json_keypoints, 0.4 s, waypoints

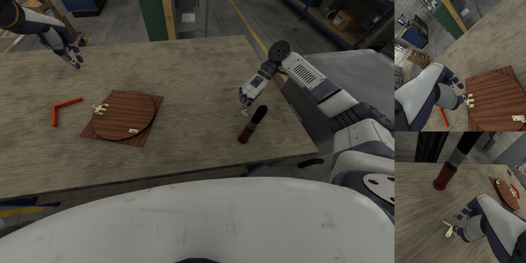R 491 -290 57, 0 0 -100, -52 86 0, 7, tips 15 31 124, 15 63 126, 6 44 74, -10 40 66, -21 40 59. L 540 300 292, 0 0 -100, -100 0 0, 5, tips 15 -33 124, 16 -61 125, 7 -44 74, -10 -40 66, -21 -39 60. Base. Camera 116 -8 531, 49 -6 -87, -13 -99 0
{"right": {"points": [491.0, -289.9, 176.6, 498.2, -301.3, 56.6, 484.3, -278.1, 56.6], "thumb": [14.9, 31.1, 124.3], "index": [15.3, 62.6, 125.5], "middle": [6.4, 43.8, 74.1], "ring": [-9.8, 40.3, 66.1], "little": [-21.5, 39.6, 59.1]}, "left": {"points": [540.5, 299.9, 411.7, 527.5, 299.8, 291.7, 552.3, 299.9, 291.6], "thumb": [14.9, -32.6, 124.4], "index": [15.7, -61.0, 125.0], "middle": [6.6, -43.9, 74.2], "ring": [-9.9, -40.2, 65.5], "little": [-21.2, -38.9, 59.7]}, "base": [0.0, 0.0, 0.000]}

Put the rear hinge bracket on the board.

{"right": {"points": [472.0, -301.4, 137.0, 479.2, -312.8, 17.0, 465.2, -289.5, 17.1], "thumb": [15.1, 31.9, 124.3], "index": [14.9, 61.9, 125.5], "middle": [6.4, 43.7, 74.1], "ring": [-9.8, 40.4, 65.5], "little": [-21.4, 39.5, 59.1]}, "left": {"points": [540.4, 299.8, 411.5, 527.5, 299.7, 291.6, 552.2, 299.8, 291.5], "thumb": [15.0, -32.4, 124.4], "index": [14.8, -61.2, 125.1], "middle": [6.5, -43.8, 74.2], "ring": [-9.9, -40.3, 64.8], "little": [-21.1, -38.9, 59.8]}}
